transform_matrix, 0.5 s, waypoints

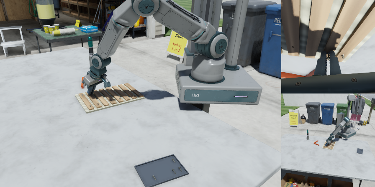R 35 -578 34, -30 -39 -87, 81 -59 -2, 6. Base. Camera 1093 -254 556, -89 -5 -44, -6 100 0
matrix: 0.504 0.808 -0.304 0.035 0.711 -0.589 -0.385 -0.578 -0.490 -0.022 -0.871 0.034; gripper: 0.006
base: 0.000 0.000 0.000

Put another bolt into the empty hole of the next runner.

matrix: 0.505 0.808 -0.304 0.036 0.710 -0.589 -0.385 -0.578 -0.490 -0.022 -0.871 0.031; gripper: 0.000
